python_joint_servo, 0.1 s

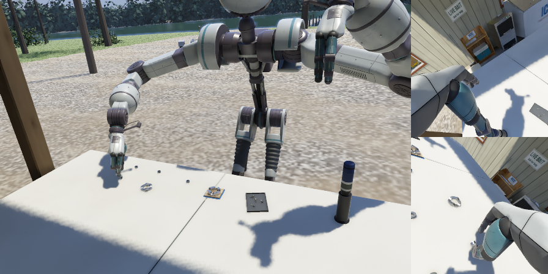R joints 25 76 -22 110 64 -35 -3, 610 -462 49, 11 -8 -99, 87 50 6, 23, tips 21 26 153, 22 85 155, 8 54 93. L joints 81 64 -17 123 72 -107 39, 591 378 507, 0 0 -100, -100 0 0, 119, tips 21 14 152, 30 -130 154, 6 -130 154. Torso joints 470. Base. Camera 1448 436 675, -81 -43 -39, -43 90 -8
right.servo_j([0.432, 1.333, -0.386, 1.923, 1.116, -0.606, -0.058])
right.gripper.move(0.023)
right.move_thumb(0.021, 0.026, 0.153)
right.move_index(0.022, 0.085, 0.155)
right.move_middle(0.008, 0.054, 0.093)
left.servo_j([1.406, 1.122, -0.290, 2.151, 1.253, -1.864, 0.674])
left.gripper.move(0.119)
left.move_thumb(0.021, 0.014, 0.152)
left.move_index(0.030, -0.130, 0.154)
left.move_middle(0.006, -0.130, 0.154)
torso.move(0.470)
base.move(0.000, 0.000, 0.000)

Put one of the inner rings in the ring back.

right.servo_j([0.495, 1.335, -0.427, 1.828, 1.541, -0.616, -0.530])
right.gripper.move(0.020)
right.move_thumb(0.021, 0.027, 0.152)
right.move_index(0.023, 0.079, 0.154)
right.move_middle(0.008, 0.055, 0.092)
left.servo_j([1.407, 1.121, -0.290, 2.151, 1.253, -1.865, 0.675])
